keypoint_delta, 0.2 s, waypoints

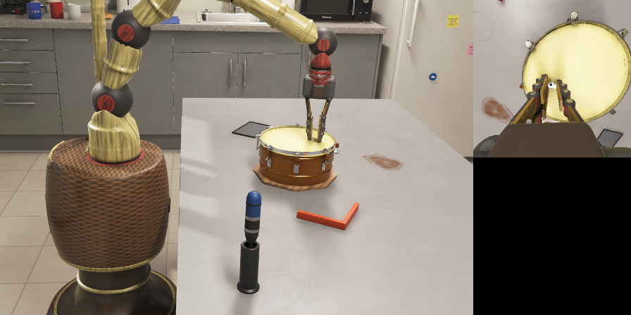R 255 557 1528, 1 100 0, -99 1 17, 16. Base. Camera 694, 1 39 92, 100 -3 0

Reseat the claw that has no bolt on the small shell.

R505490500485500503515500497 B500499500
